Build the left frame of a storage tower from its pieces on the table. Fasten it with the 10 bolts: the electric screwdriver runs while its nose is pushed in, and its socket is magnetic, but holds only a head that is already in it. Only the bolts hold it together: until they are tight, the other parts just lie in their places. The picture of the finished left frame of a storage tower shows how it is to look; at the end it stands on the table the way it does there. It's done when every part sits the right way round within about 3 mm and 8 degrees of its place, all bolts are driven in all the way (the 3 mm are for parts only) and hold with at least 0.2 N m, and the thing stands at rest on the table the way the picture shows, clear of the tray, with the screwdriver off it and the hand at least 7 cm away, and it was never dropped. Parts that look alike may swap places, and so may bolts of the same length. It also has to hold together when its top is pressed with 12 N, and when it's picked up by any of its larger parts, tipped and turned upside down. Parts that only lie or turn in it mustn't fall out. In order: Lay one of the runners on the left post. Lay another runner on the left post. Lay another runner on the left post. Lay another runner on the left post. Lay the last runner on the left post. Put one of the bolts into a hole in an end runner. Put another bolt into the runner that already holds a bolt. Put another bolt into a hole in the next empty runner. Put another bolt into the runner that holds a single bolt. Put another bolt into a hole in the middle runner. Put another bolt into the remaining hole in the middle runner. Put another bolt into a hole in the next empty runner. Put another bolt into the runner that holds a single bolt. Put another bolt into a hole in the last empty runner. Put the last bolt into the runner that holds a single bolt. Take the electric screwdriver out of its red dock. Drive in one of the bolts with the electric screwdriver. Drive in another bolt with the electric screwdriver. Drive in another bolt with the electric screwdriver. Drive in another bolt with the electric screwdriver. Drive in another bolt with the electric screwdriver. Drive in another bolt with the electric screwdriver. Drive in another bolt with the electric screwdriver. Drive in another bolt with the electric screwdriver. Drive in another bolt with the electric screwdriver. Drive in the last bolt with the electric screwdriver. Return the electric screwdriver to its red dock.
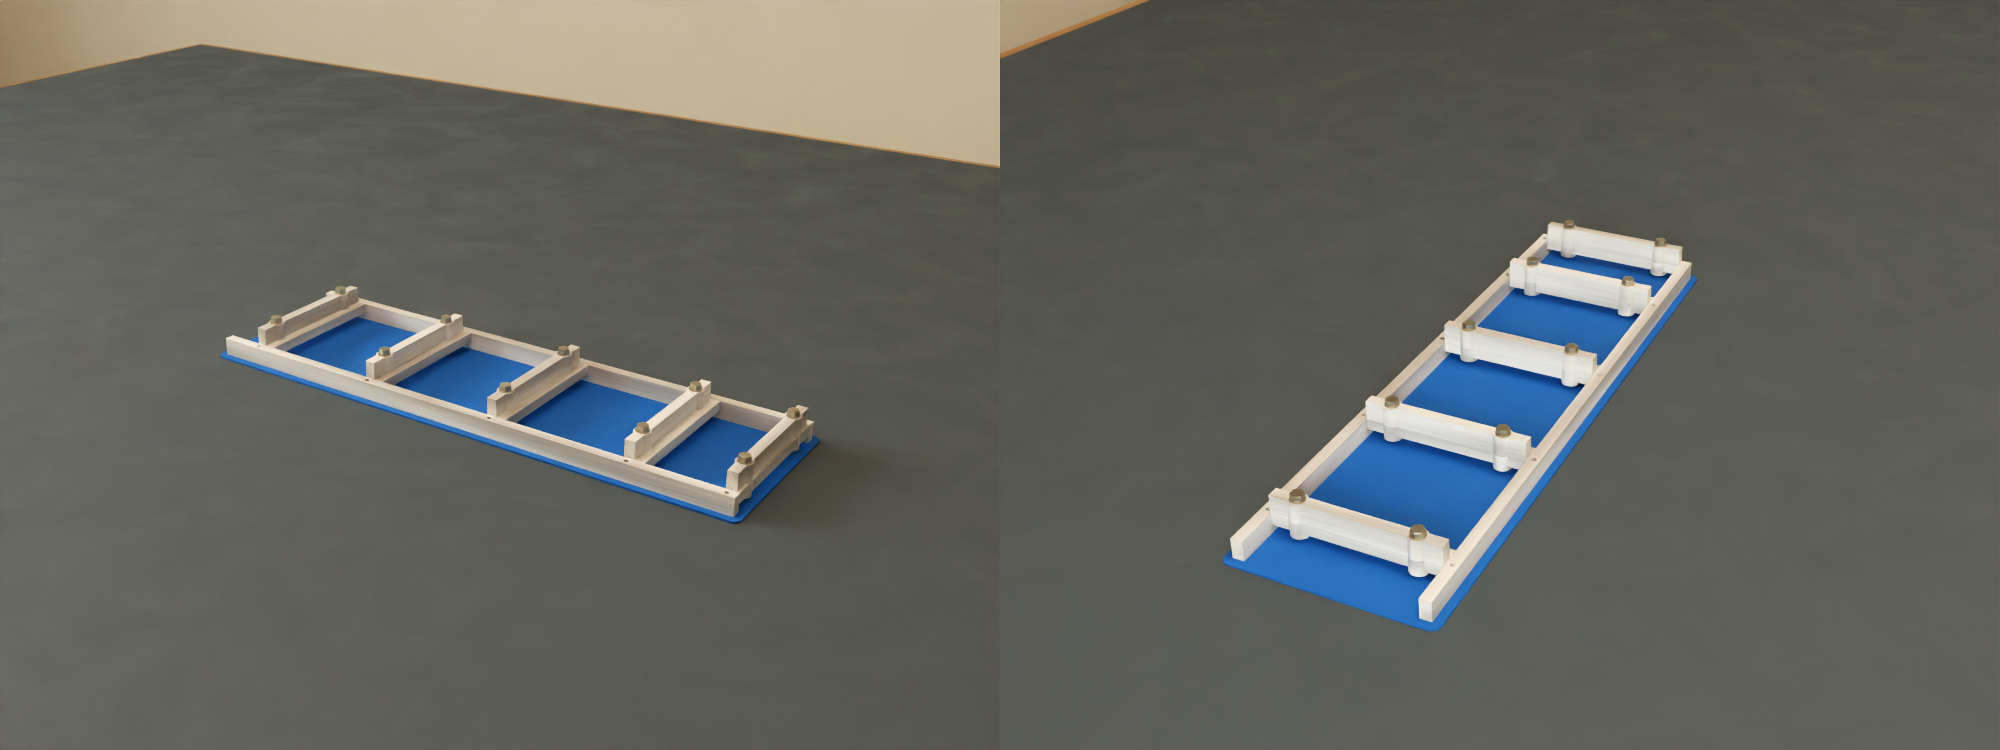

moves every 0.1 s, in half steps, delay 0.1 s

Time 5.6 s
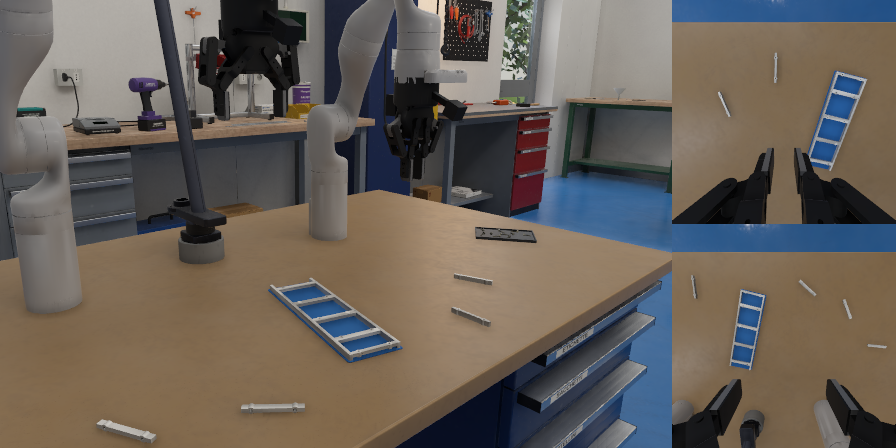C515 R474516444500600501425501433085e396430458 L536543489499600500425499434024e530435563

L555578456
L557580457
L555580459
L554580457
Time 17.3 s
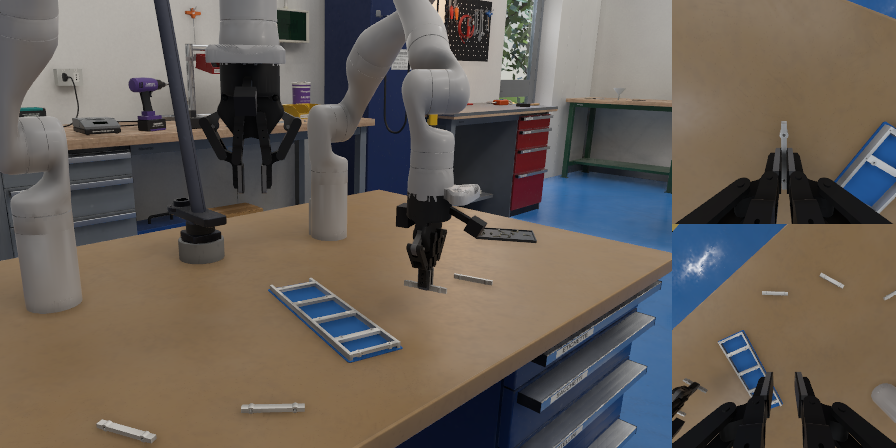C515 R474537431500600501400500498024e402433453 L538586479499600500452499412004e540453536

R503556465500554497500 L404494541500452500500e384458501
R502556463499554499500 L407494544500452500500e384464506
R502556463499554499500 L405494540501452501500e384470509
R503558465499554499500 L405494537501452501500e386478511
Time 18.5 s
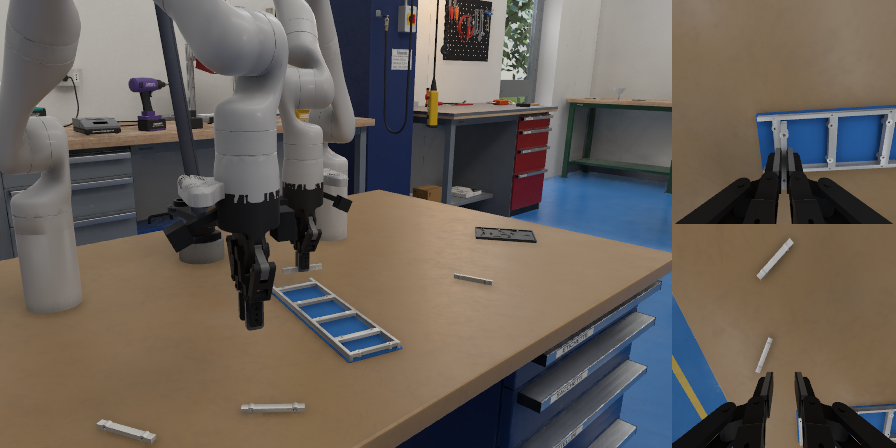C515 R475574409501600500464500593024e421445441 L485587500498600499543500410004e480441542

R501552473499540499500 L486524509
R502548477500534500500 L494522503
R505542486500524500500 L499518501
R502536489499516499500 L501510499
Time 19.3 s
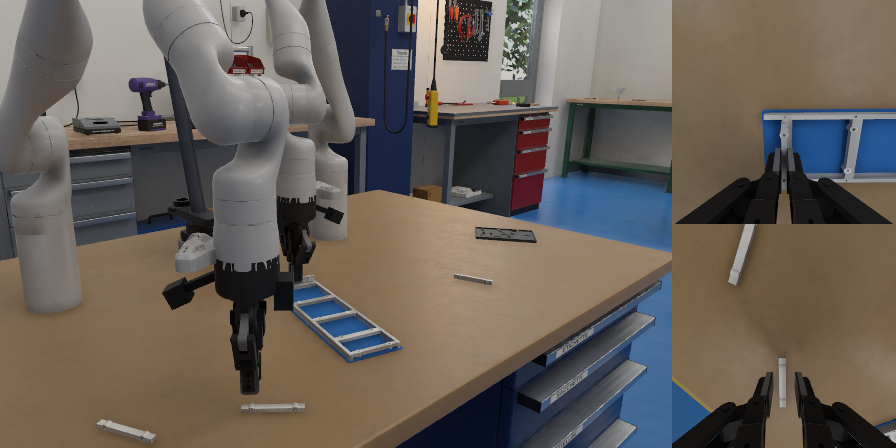C515 R475590403501600500497500600024e430455435 L483593501498600499546500411004e478444538

hold
hold
L500500500500498500500
R500500500
hold
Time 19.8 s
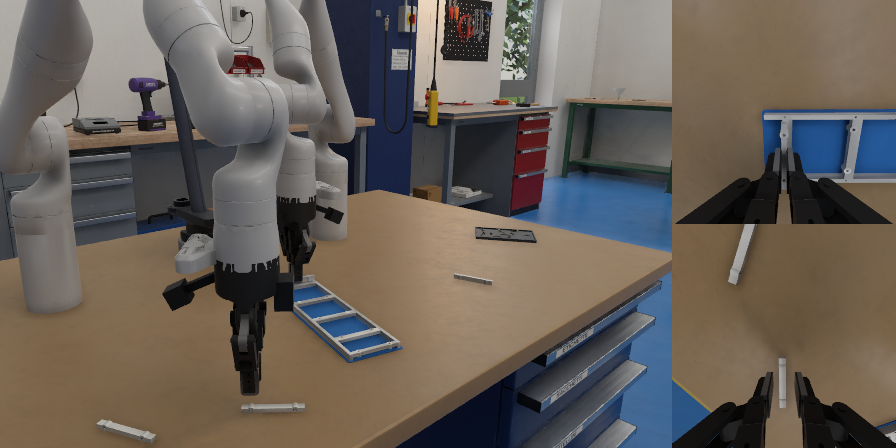C515 R475590403501600499497501600024e430455435 L483593501498600499547500412004e478444538

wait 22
L501502499
L501504499
L501506499
L499508499
L500508500
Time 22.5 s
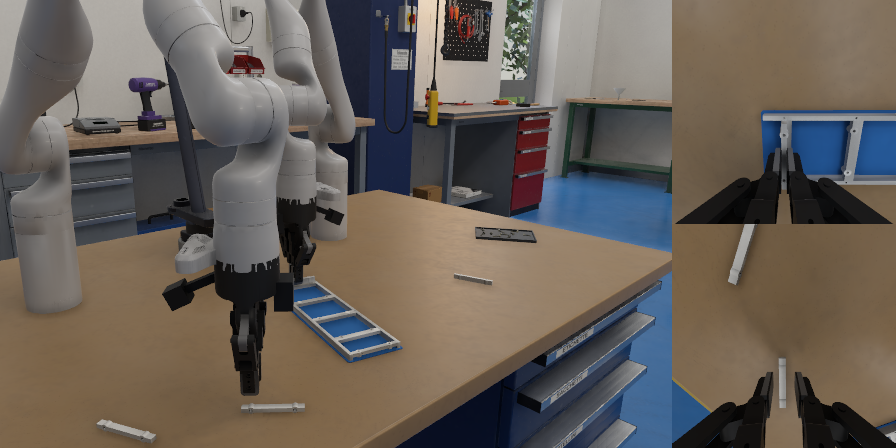C515 R475590403501600499497501600024e430455435 L483594501498600499547500412004e478444537

L500500500
hold
hold
hold
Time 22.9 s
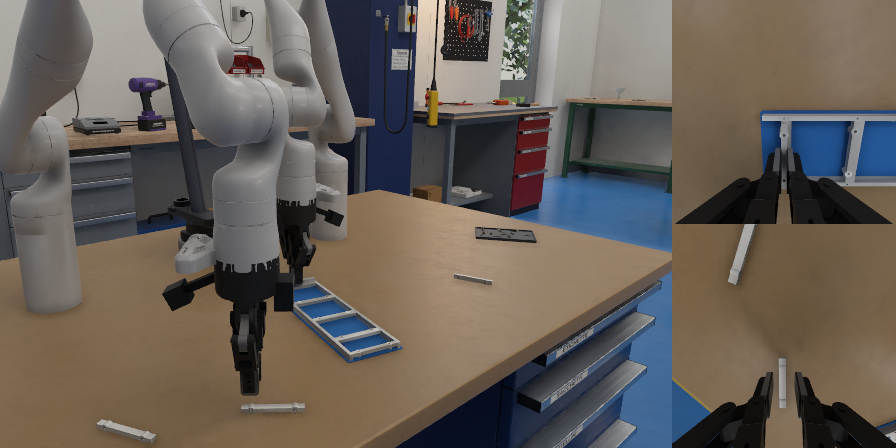C515 R475590403501600499497501600024e430455435 L483594501498600499547500412004e478444537

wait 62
R500502500
R500508500
R499516499
R499524499
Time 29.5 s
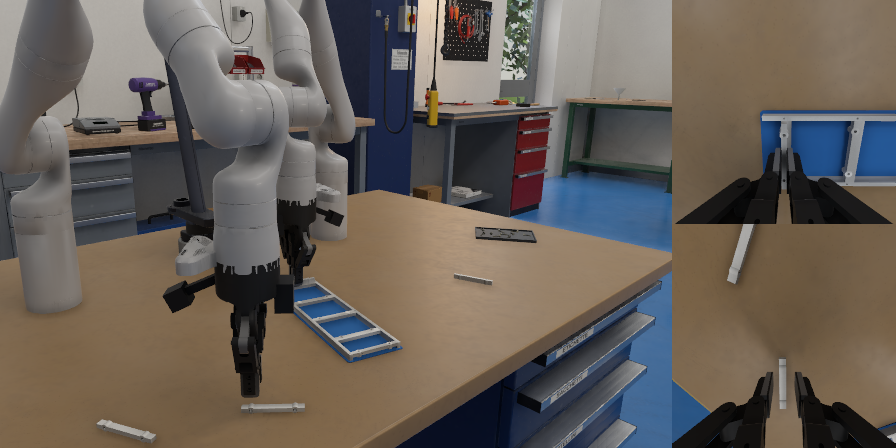C515 R475592403501600499497501600024e430455435 L483594501498600499547500412004e478444537

R499528499500498500500
R499528499
R499520499
R500510500
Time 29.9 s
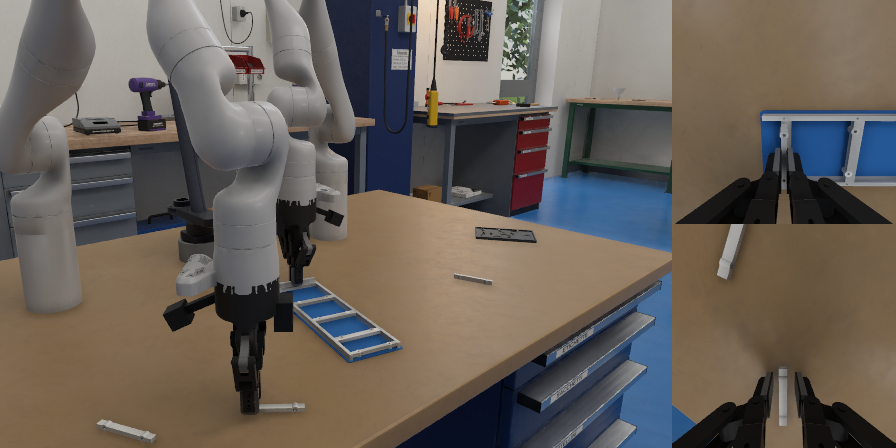C515 R475597402501600500496500600024e432458432 L483594501498600499547500412004e478444537

R500506500
R500504500
hold
R500500500500500500476
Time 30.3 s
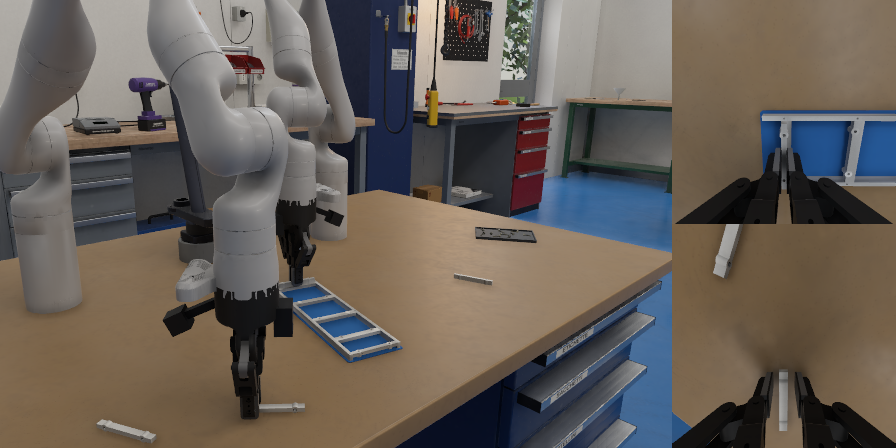C515 R475598402501600500496501600024e433459432 L483594501498600499547500412004e478444537

hold
hold
hold
hold
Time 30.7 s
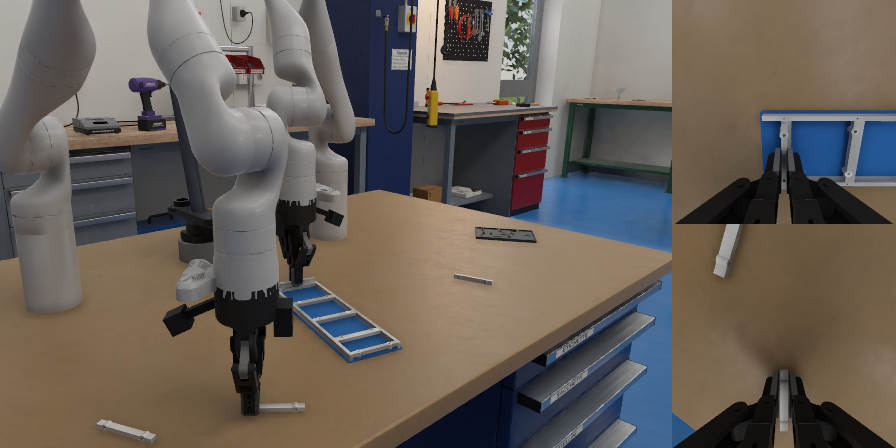C515 R475598402501600500496500600009e433459432 L483594501498600499547500412004e478444537

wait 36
L500500500500500500514
L500500500500500500512
hold
hold
hold
hold
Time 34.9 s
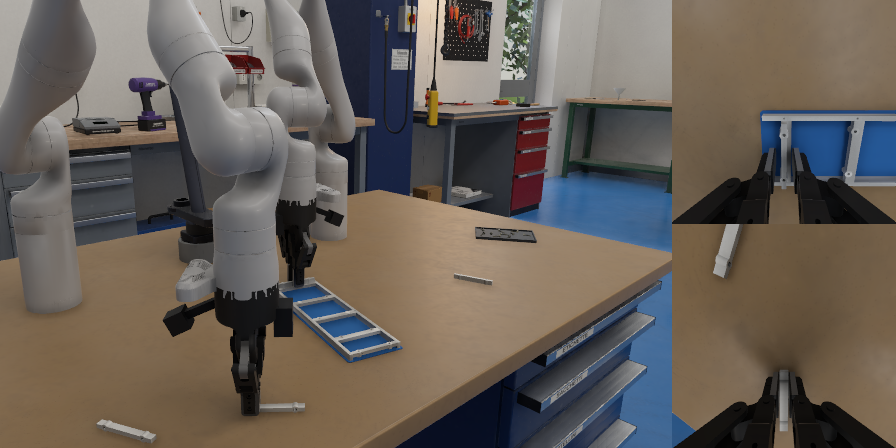C515 R475598402501600500496500600009e433459432 L483594501498600499547500412018e478444537

R500498500 L500496500
R500492500 L500492500
R500482500 L499484499499500501506
R500474503501502499500 L499478499
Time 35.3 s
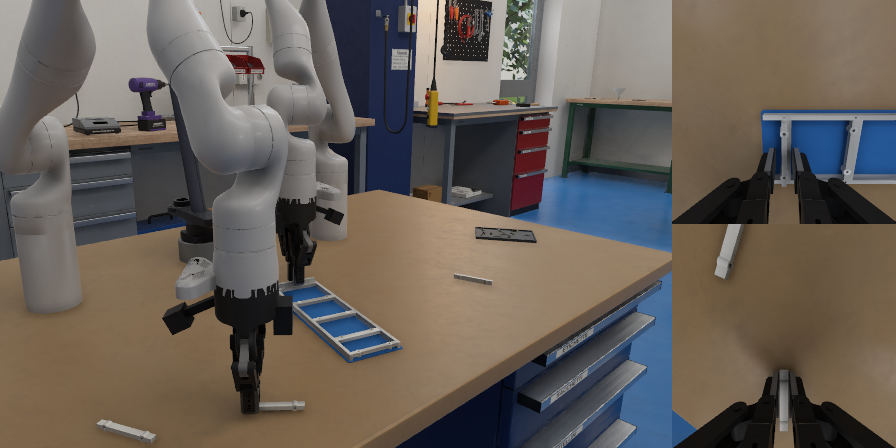C515 R475597402501600500496501600009e433459432 L483593501498600499547500412018e478444537

R502466513504508496500 L501470496499494501500
R498458526507512493500 L501464490497488503500
R498452540512518490500 L504460484496480507500
R499446551517524485500 L504456479495474509500
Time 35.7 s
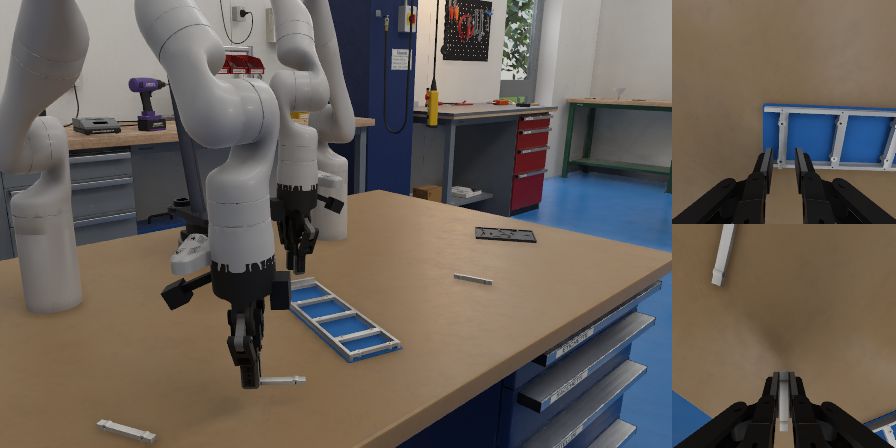C515 R475589406505600503502497600009e428454434 L483586500496600497552499415024e479441542

R498446564522530482500 L506456473493466513500
R495446578529534481500 L505458466492458517500
R496448586533538479500 L510460460492452520500
R496448589536540479500 L507460460494452521500
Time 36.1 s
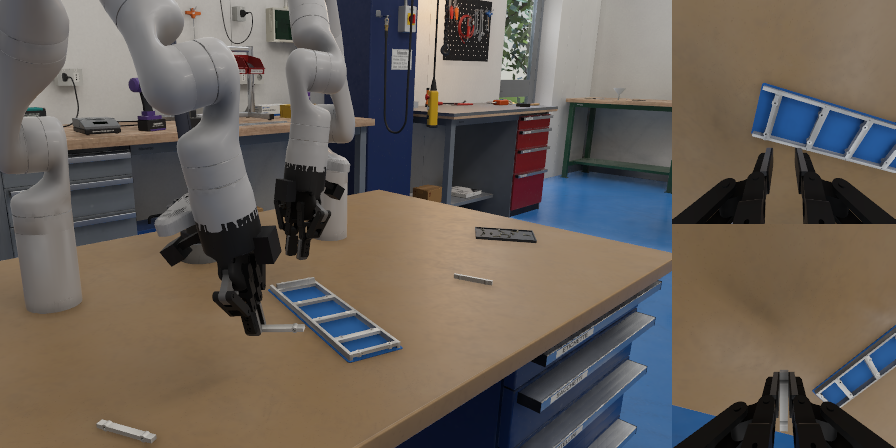C515 R474578421520597517524479595009e415445436 L484577493488599489573502432024e485436548

R496450592539540482500 L509462459494450524500e523492511
R494450594542538485500 L509464456495450526500
R494452591541534486500 L509464456497450527500
R494454579539530487500 L507464460498452528500
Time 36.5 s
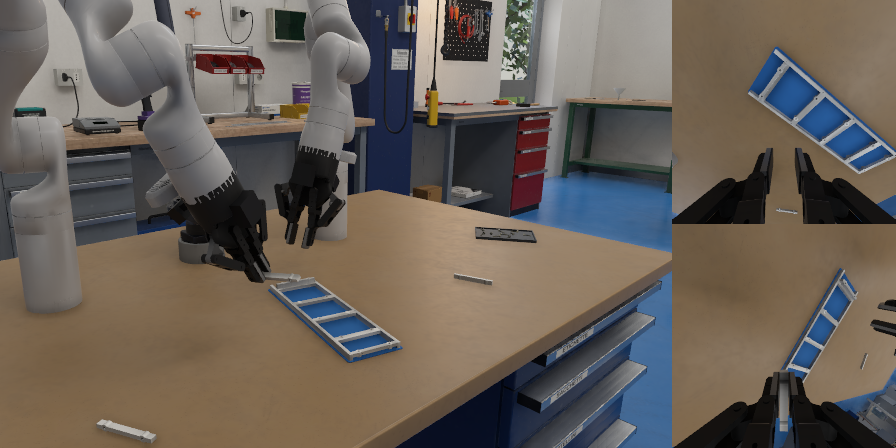C515 R474567441538586533544451575009e401439438 L486569484477595479592514463024e490435551

R495458567536526490500 L507464460499452530500
R497464555531520493500 L507462457501452531500
R498476542524514495500 L509462456501454531500
R497486530517510497500 L509460459502456532500
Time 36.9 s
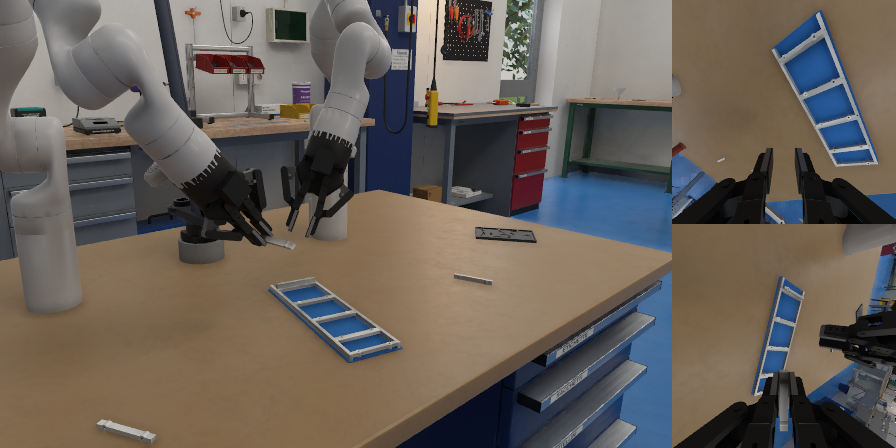C515 R473559455550575544552434553009e392436439 L488561476466589469594535497024e495434551

R498492517510506498500 L507460460505456535500
R499496507504502498500 L506460459507458537500
L504466460505462535500
L500474462505466532500
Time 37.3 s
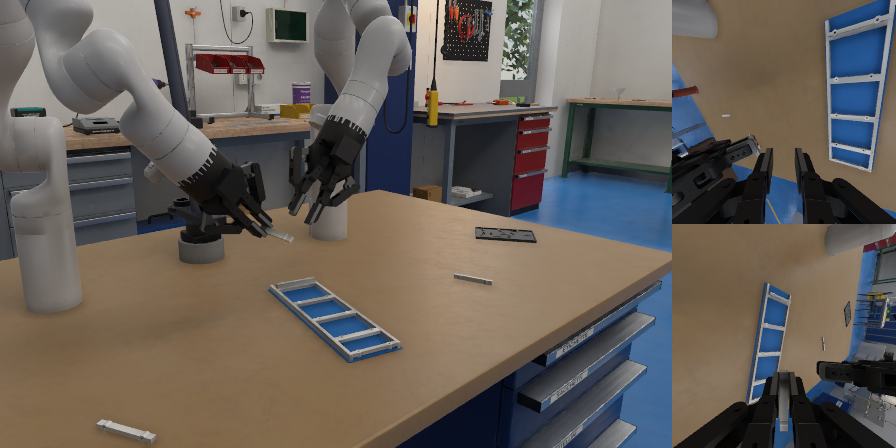C515 R473557458553571546553430547009e390436438 L490553467456580460578556527024e499434550

L495482462507470528500
L490492464506476525500e501514473
L488502469505484518500
L488510475502490513500
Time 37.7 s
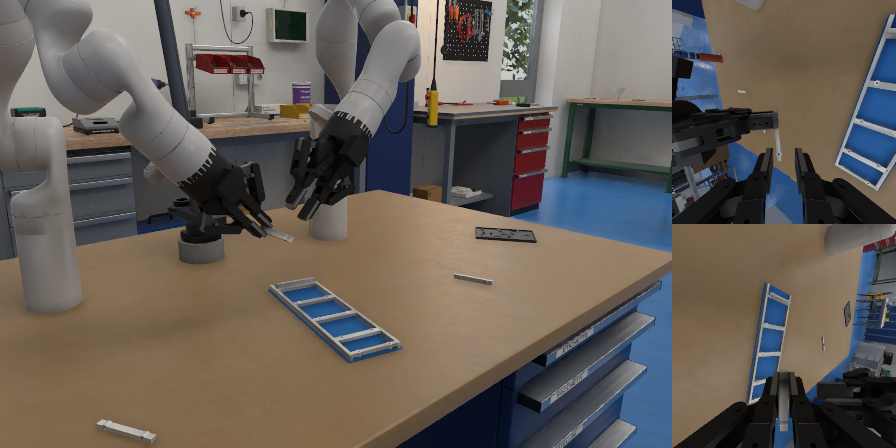C515 R473557458553571546553430547009e390436438 L488550459450573454558568545024e501437546

L485512481500494508500
L488516486
L488514489
L493512493
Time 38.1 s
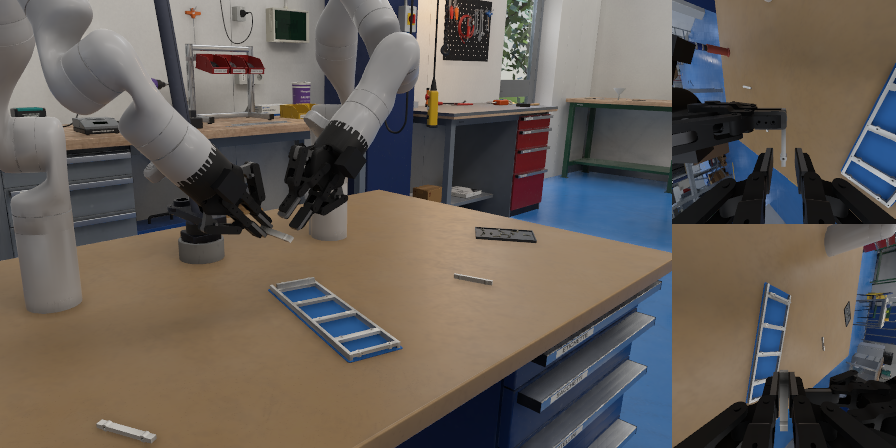C515 R473557458553571546553430547009e390436438 L486552456448571452553570547024e501439541

L497506494
hold
hold
hold
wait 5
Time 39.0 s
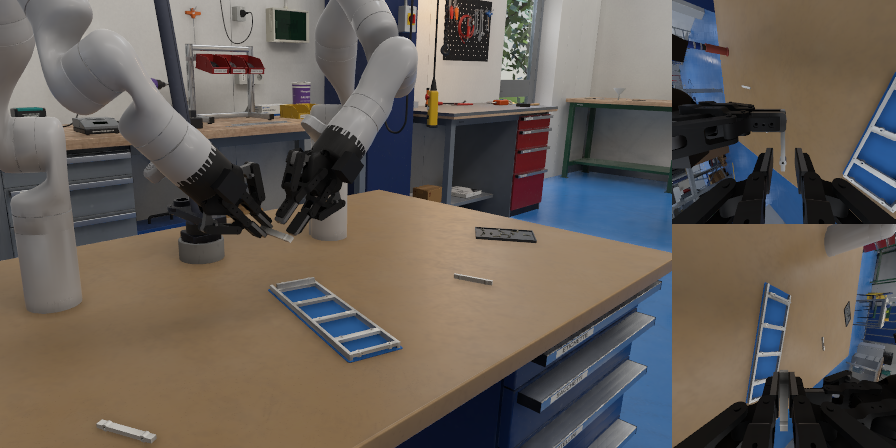C515 R473557458553571546553430547009e390436438 L485554454448571452553571547024e501440539

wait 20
L497502500
L492504503
L487506505
L484508502
L484510499501500499500
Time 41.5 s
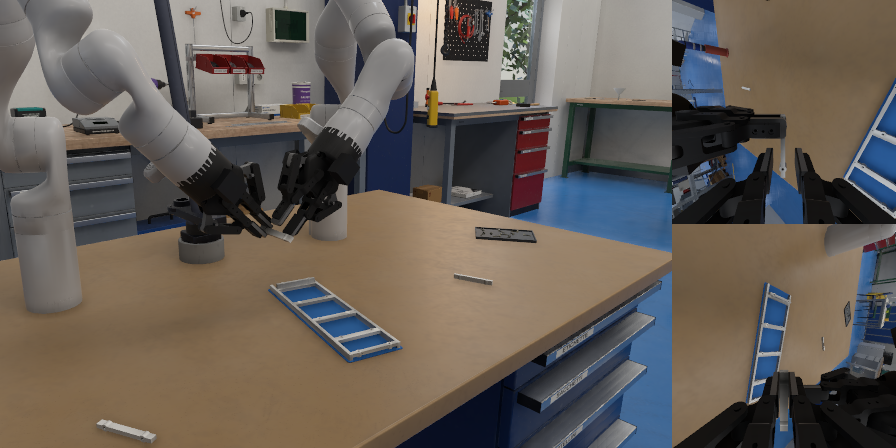C515 R473557458553571546553430547009e390436438 L483555455448571452553571547024e500440539

L487512496
L493508496
hold
hold
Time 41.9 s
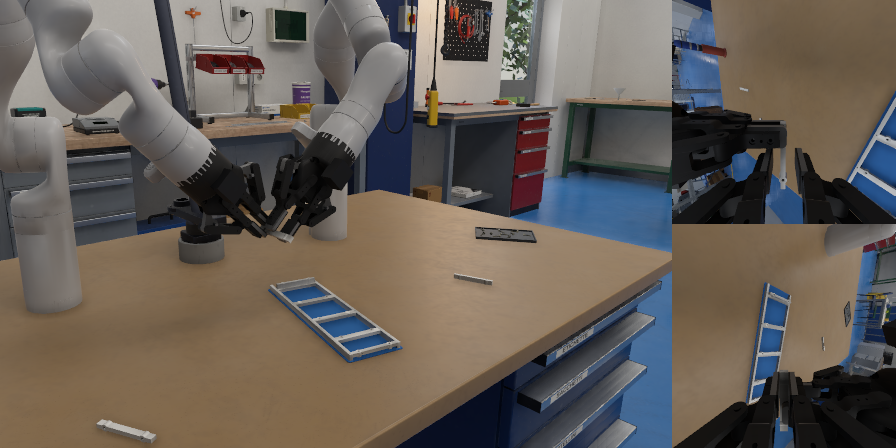C515 R473557458553571546553430547009e390436438 L481557454448572453554570547024e499441538

L500500500500500500476
hold
hold
hold
hold
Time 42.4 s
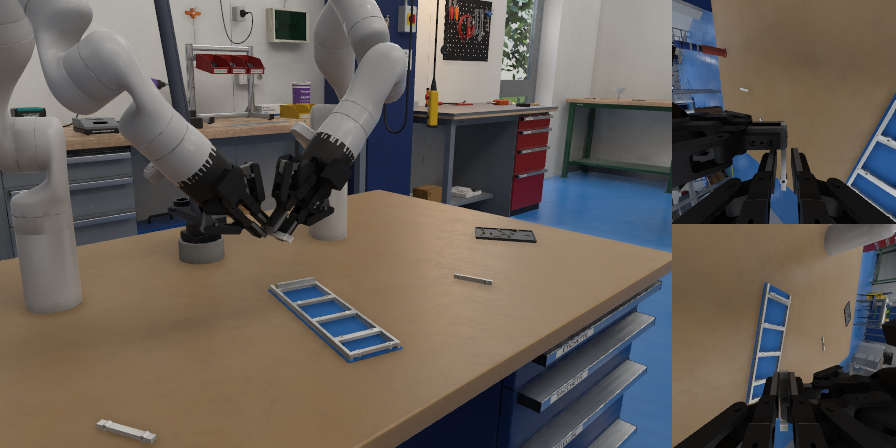C515 R473557458553571546553430547009e390436438 L481557454448572453554570547005e499441538

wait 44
R500500500500500500517
hold
hold
hold
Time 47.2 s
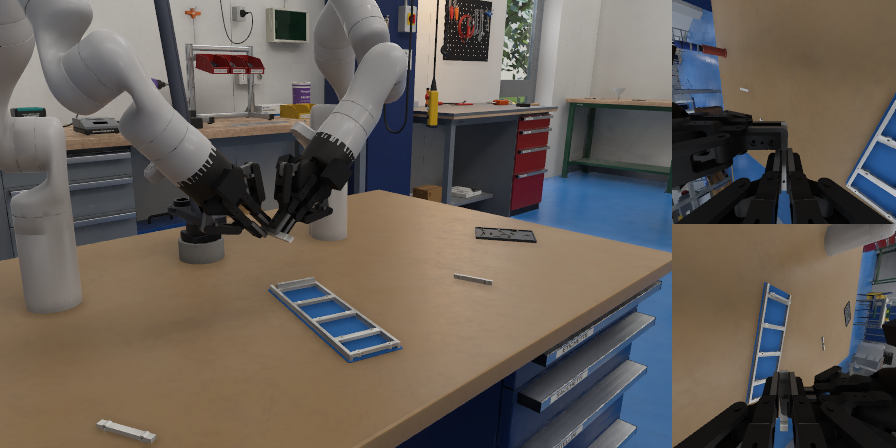C515 R473557458553571546553430547011e390436438 L481557454448571453553570547004e499441538

hold
hold
R499498499 L500498500
R497494497 L503496500
R493490490 L506492503
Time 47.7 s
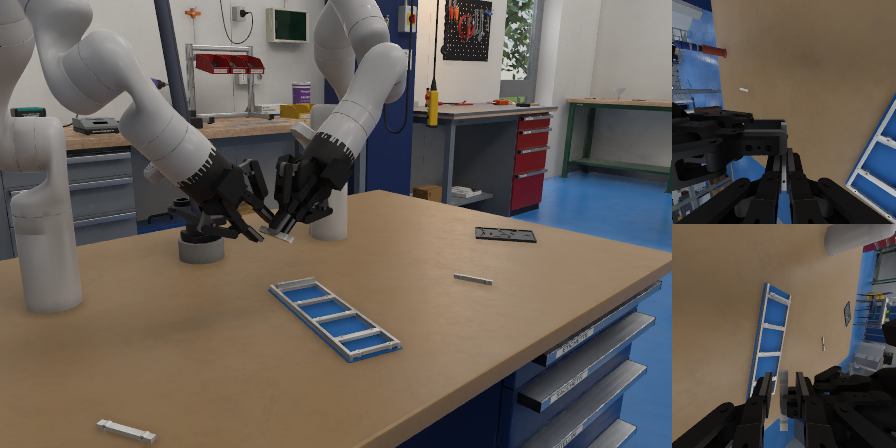C515 R473557458553571546553430547026e390436438 L481557454448572453554570548004e499441538

R487486485500500500503 L509492508499502499500
R478486477496498502503 L510494512497504494500
R472490468493496504503 L512496517497508489500
R466498457489494506496 L512498519495514485500
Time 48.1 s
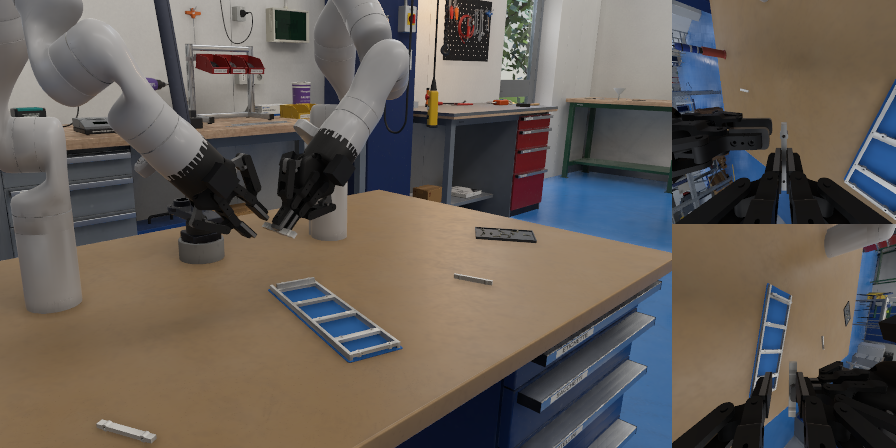C515 R470555455552572546553431548028e387435441 L482555456449572453555569546004e500440540

R463508446485494508500 L512504522495522479500
R460518438482492510500 L513514524495528473500
R457532429478488515500 L513518524493532469500
R457542423474486516500 L509526525495538465500
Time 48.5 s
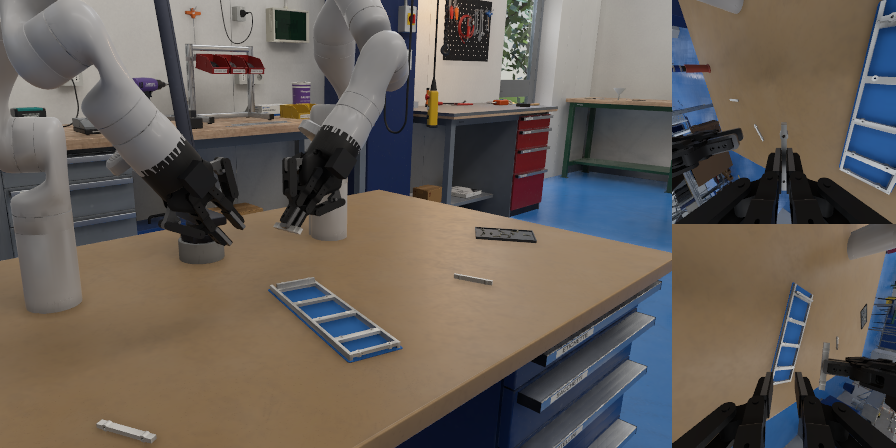C515 R462556444546579540554439558024e386433444 L485556460453577457571562534004e499438543

R455548422472484518500 L509530528495540465500
R454550421471484519500 L507532528495542465500
R456552418472484521500 L508532527496544466500
R455552416472482521500 L506532525499546466500e470504494
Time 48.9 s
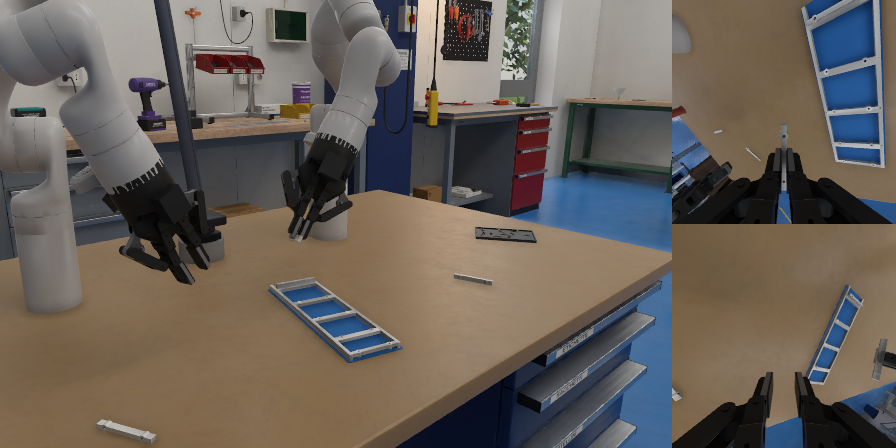C515 R452566427532590528554458573024e389435441 L487562466463586465590542507004e496437544

R455550416474482522500 L509532525500546467500
R457550421474482522500 L508532527501546470500
R458552425475484521500 L508532527502548472500
R463552432479486519500 L507534528505550472500
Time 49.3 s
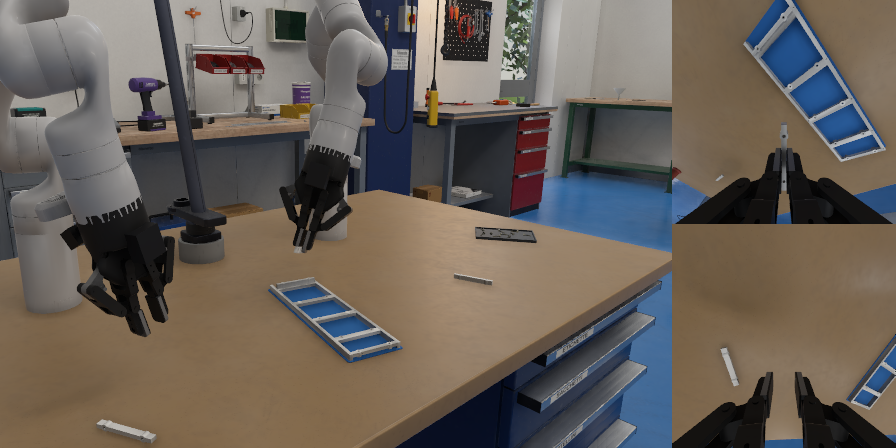C515 R442576409516598513548481586024e396439436 L489569471474593475595520474004e491438543

R469546443482488516500 L507530528506548473500
R477540457486490515500 L508530527508548474500
R486536471490492510500 L508530524508550477500e468514484
R494530483493496507500 L506534525509548478500
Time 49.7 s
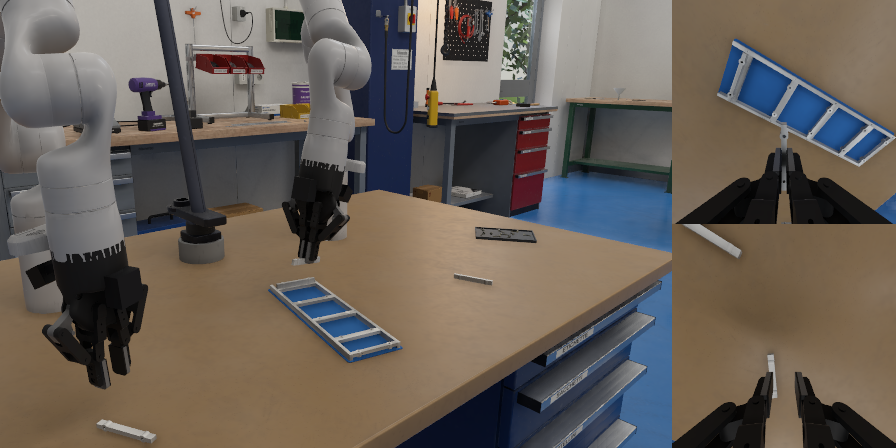C515 R434586397504600502541496591024e403443431 L490575477485598486581504442004e487440540

R498522493 L506534525509544481500
R500512497 L506534522509538484500
L505536518508530488500
L503536514505522491500
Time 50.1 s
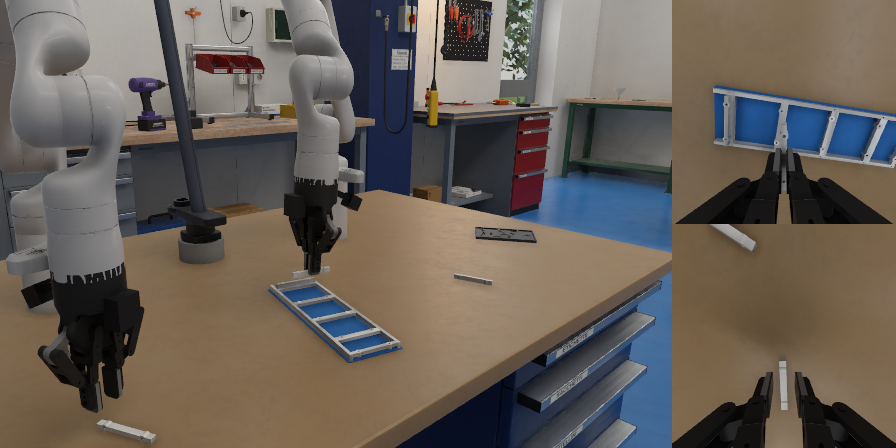C515 R433590394500600500540500592024e407446429 L492582482496600496558499418004e481444536

L503534511504514496500
L502530507503508497500
L501526501501504499500
L500522500
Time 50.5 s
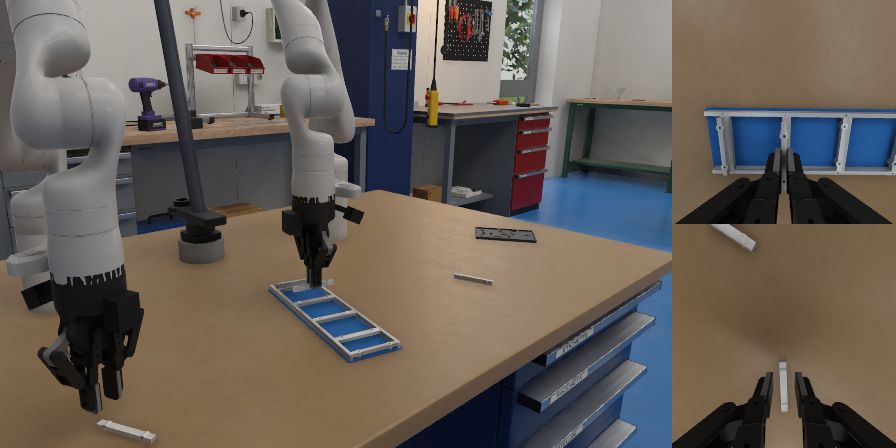C515 R433591394500600500540500592024e407446429 L492590485500600500547499412004e480448531

L500516500
L500510500
hold
hold
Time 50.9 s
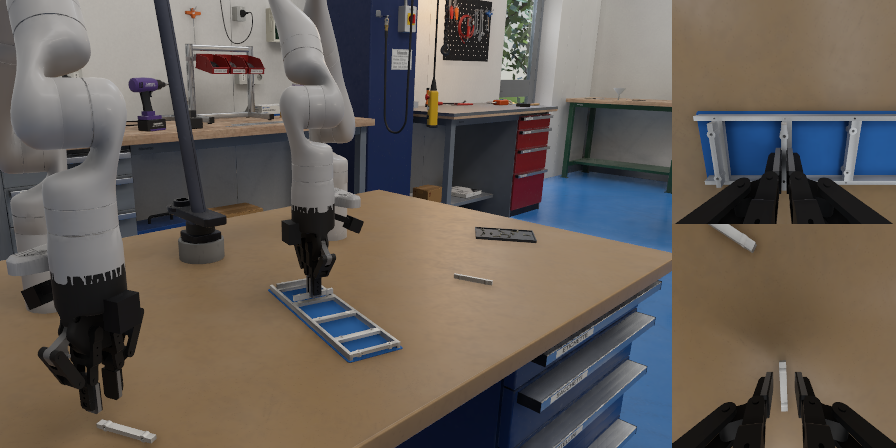C515 R433591394500600500540500592024e407446429 L492593484500600499547499412004e480450529

hold
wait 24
L500502500
L500504500
L500508500
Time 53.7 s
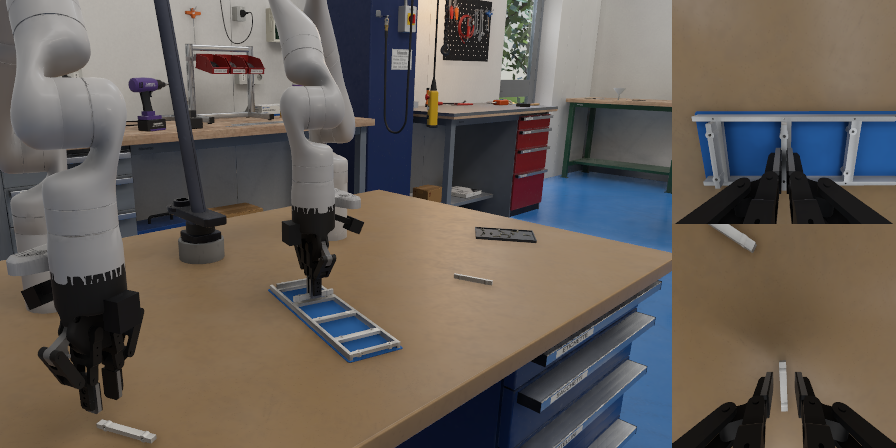C515 R433591394500600500540500592024e407446429 L492594484500600499547499412004e480450529

L500508500
L500508500
L500500500
hold
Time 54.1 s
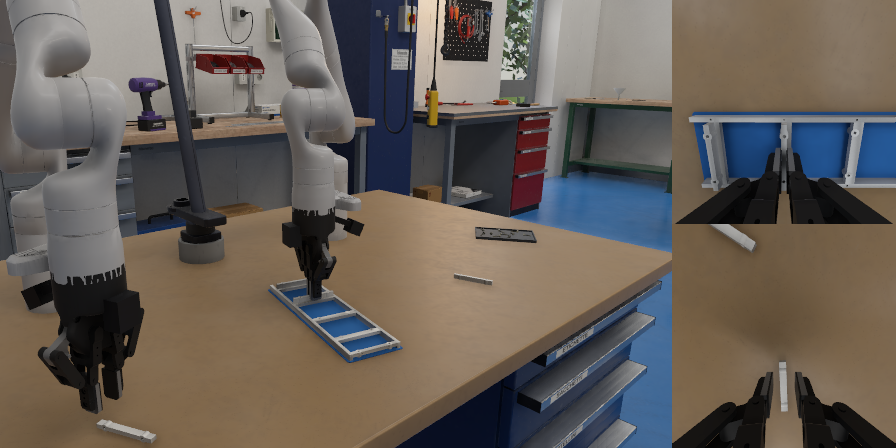C515 R433591394500600500540500592024e407446429 L492594484500600499547499412004e480450528

hold
hold
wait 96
R500504500
R501510499500498500500
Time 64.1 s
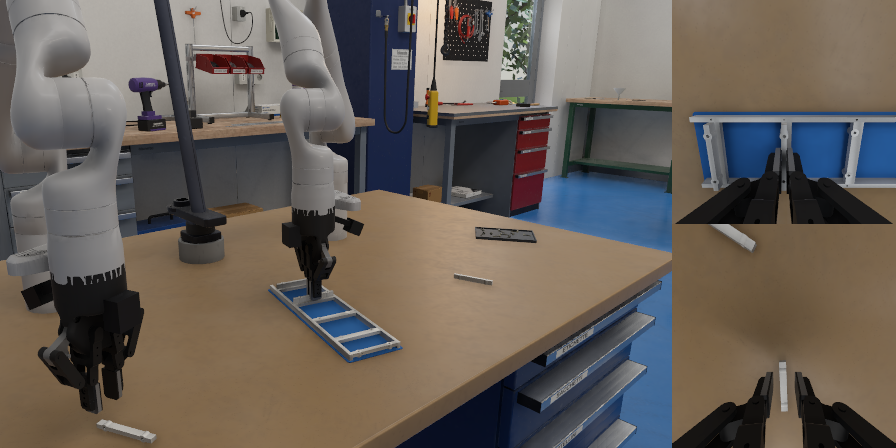C515 R433591394500600499540500592024e407446429 L492594484500600499547499412004e480450528

R501518499500496500500
R504524496499494499500
R503526497
R500524500
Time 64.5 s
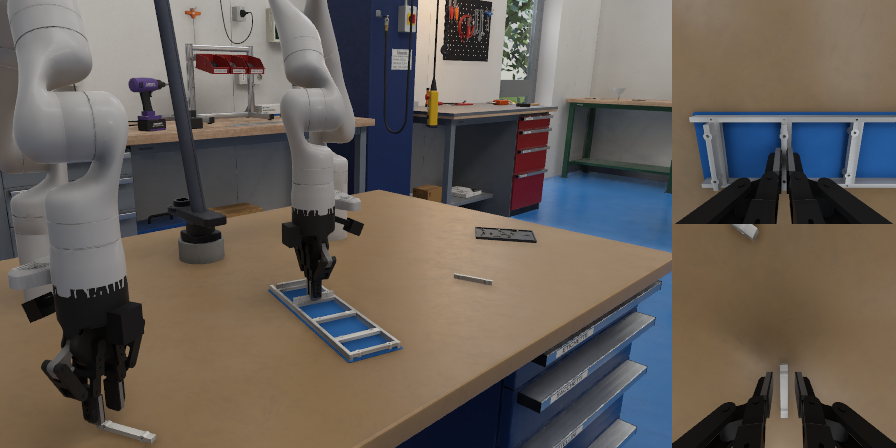C515 R434594393501600499537500593024e408448427 L492594484500600499547499412004e480450528

R499518499
R500512500
R500506500
hold
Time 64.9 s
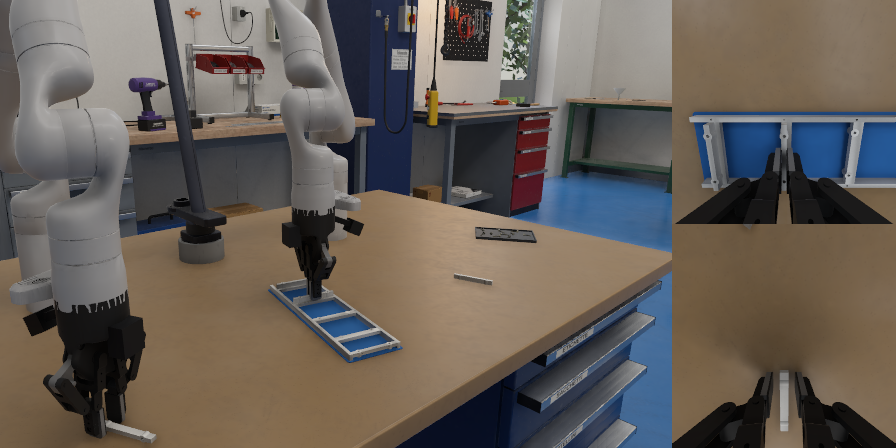C515 R434598393501600499537500593024e410450425 L492594484500600499547499412004e480450528

R500500500500500500476
hold
hold
hold
hold
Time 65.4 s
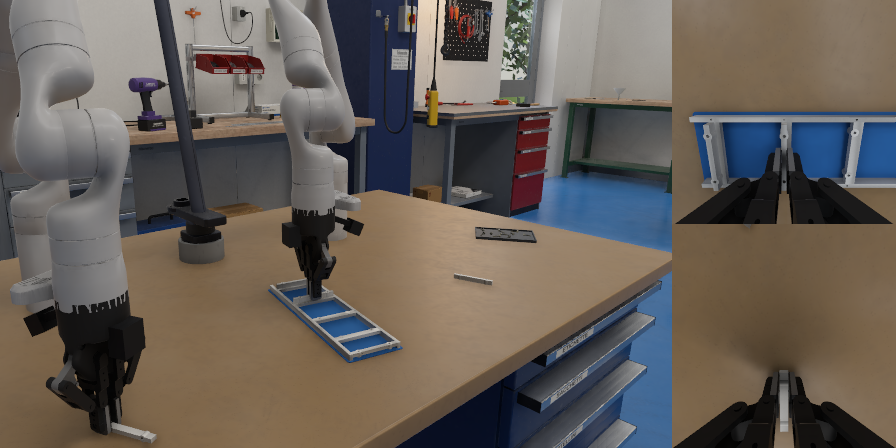C515 R434598393501600499537500593009e410450424 L492594484500600499547499412004e480450528

hold
hold
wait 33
L500500500500500500514
L500500500500500500512
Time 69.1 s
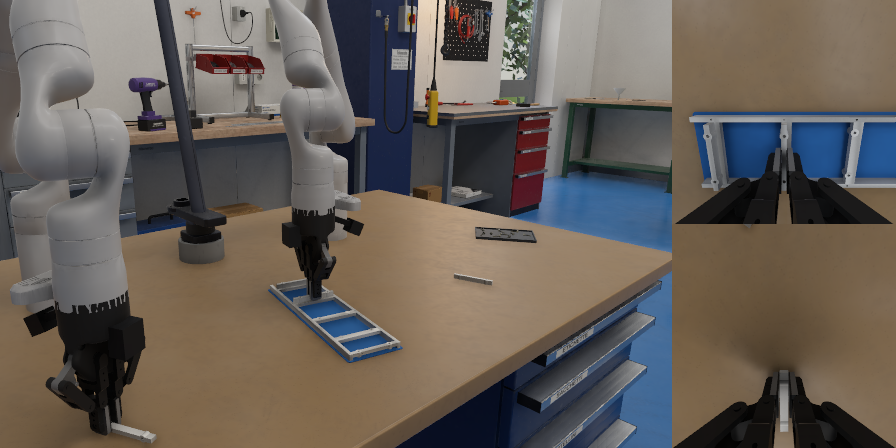C515 R434598393501600499537500593009e410450425 L492594484500600499547499412004e480450528

hold
hold
hold
R500494500 L500496500
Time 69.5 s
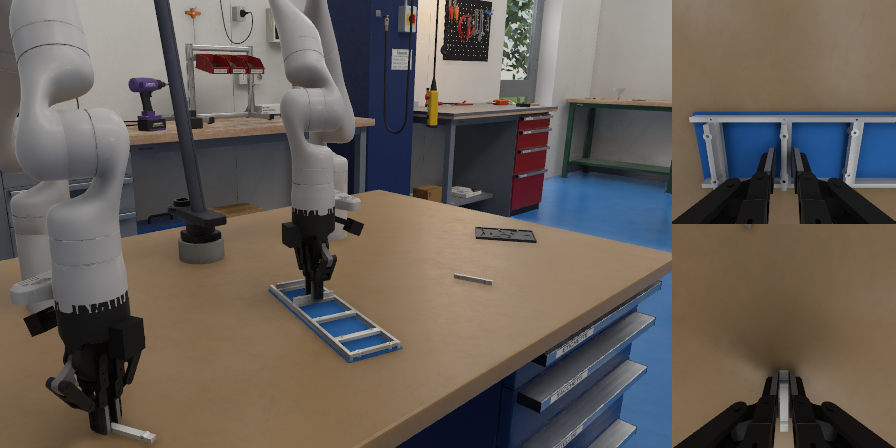C515 R434598393501600499537500593009e410450425 L492594484500600499547499412018e480450528

R500488500 L500490500500500500506
R503478503 L500482500
R505472510501500499500 L500476500500498500500
R512464519504504496500 L498468496497492503500
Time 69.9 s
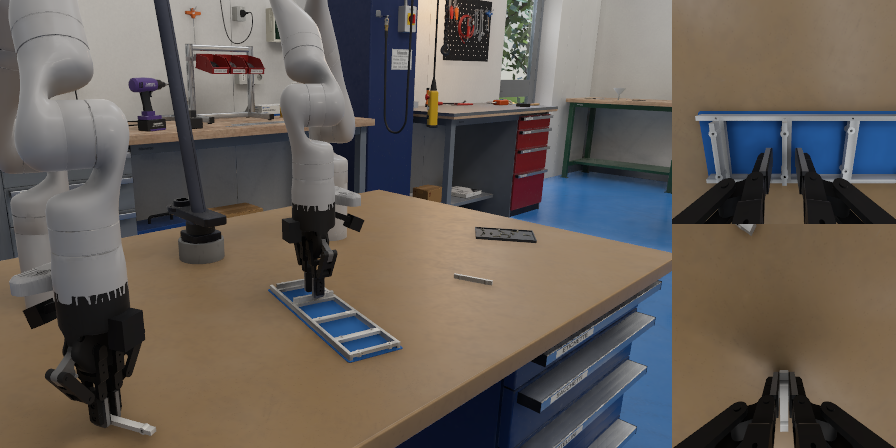C515 R434595394501600499537500593009e409449426 L492592485500600500547499412024e480449529

R518460531510508493500 L500462492496486504500
R527456544512510490500 L501458490495478509500
R533452556515510487500 L498456484493472510500
R540452571519514482500 L498456482492464514500
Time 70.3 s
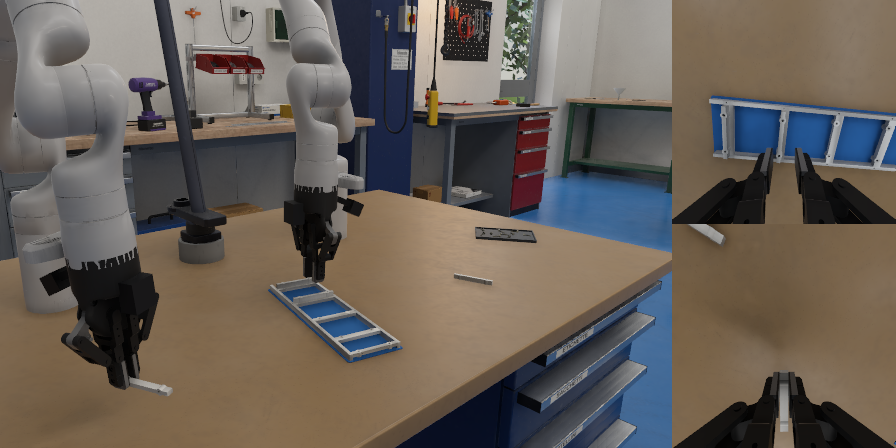C515 R439586402507600505542492590009e404444431 L492584483496600496558499418024e482445535

R548454581522516480500 L498458479491456519500
R552456588525518479500 L501458476491452522500
R554456589526518478500 L498460476492450523500e519484523
R555456590528518479500 L498462473494450524500
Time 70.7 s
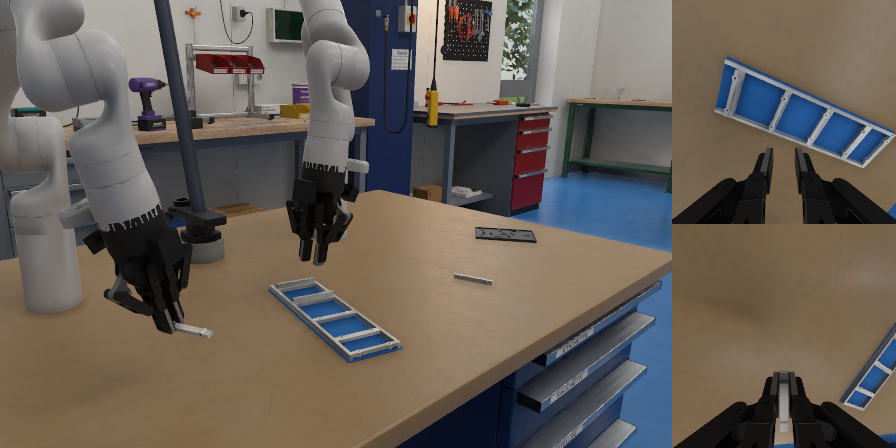C515 R449576419522596519550473582009e396439435 L492574478486598486581504441024e487440541

R555456590529518481500 L499464475495450526500
R555458590529516481500 L499462475497450527500
R556458589530516479500 L496460475497452530500
R551462583531514482500 L496460475498454531500
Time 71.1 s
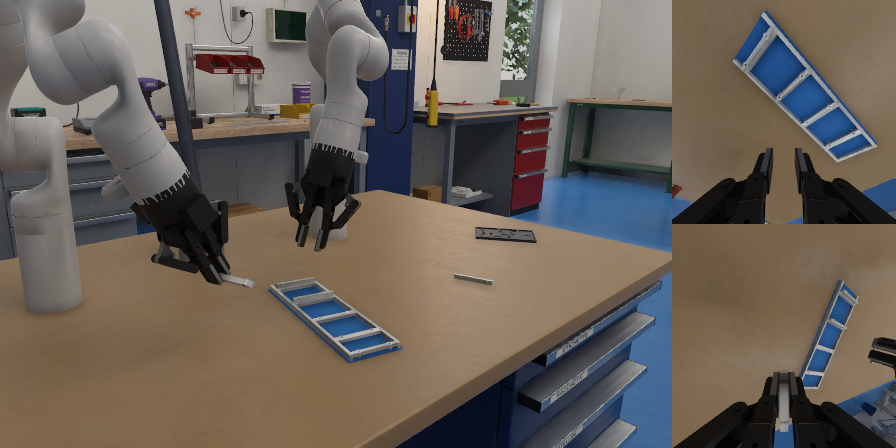C515 R461567439538587533554450568009e391437438 L492566473475594476595519475024e491438544

R545464575526514484500 L498462476500454533500
R536470561522512488500 L496462475502454532500
R530474550518508490500 L496462475504454534500
R521480533514506491500 L496462475504456537500
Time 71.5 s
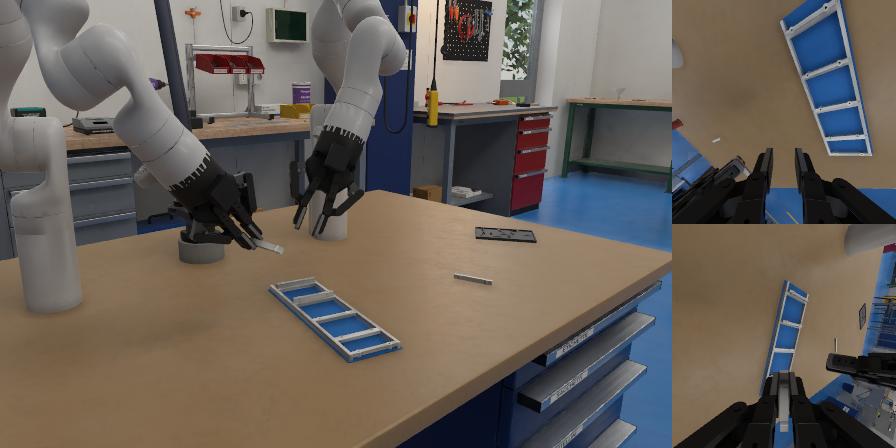C515 R470560453549576543554435553009e388437437 L491558467463587466591541508024e496436547

R514488526511504494500 L498462476504458537500e514500500
R507494513 L496468475505462535500
L494476475508468532500
L491486475507474528500
